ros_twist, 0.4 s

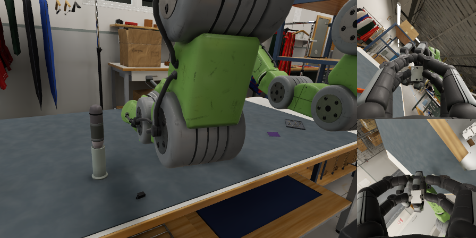R 603 -133 277, 30 75 -60, -71 -25 -66, 29, tips 18 -22 131, 18 22 131, -18 23 130, -18 -23 131. L 602 -107 296, 14 -87 48, -71 25 66, 0, tips 18 6 146, 18 -4 146, -18 -16 146, -18 19 146. Base. Camera -124 363 404, 81 -50 -31, -50 -86 6

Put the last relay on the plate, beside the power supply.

right_twist: {linear: {x: 0.000, y: 0.002, z: 0.000}, angular: {x: 0.00, y: 0.00, z: 0.00}}
right_gripper: {position: 0.019}
right_thumb: {thumb_x: 0.000, thumb_y: 0.010, thumb_z: 0.000}
right_index: {index_x: 0.000, index_y: -0.012, index_z: 0.000}
right_middle: {middle_x: 0.000, middle_y: -0.015, middle_z: 0.000}
right_ring: {ring_x: 0.000, ring_y: 0.012, ring_z: 0.000}
left_twist: {linear: {x: 0.000, y: 0.000, z: 0.000}, angular: {x: 0.00, y: 0.00, z: 0.00}}
left_gripper: {position: 0.000}
left_thumb: {thumb_x: 0.000, thumb_y: 0.000, thumb_z: 0.000}
left_index: {index_x: 0.000, index_y: 0.000, index_z: 0.000}
left_middle: {middle_x: 0.000, middle_y: 0.000, middle_z: 0.000}
left_ring: {ring_x: 0.000, ring_y: 0.000, ring_z: 0.000}
cmd_vel: {linear: {x: 0.000, y: 0.000}, angular: {z: 0.000}}
